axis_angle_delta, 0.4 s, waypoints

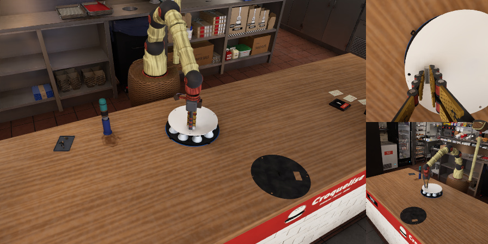R 688 -67 87, -3 2 -100, -81 59 4, 11. Base. Camera 1680 -651 988, -70 38 -61, 45 89 3

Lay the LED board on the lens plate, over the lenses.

position: 0.1 0.0 -0.1; rotation: 0.46 0.88 -0.14 0.3; gripper: 0.0
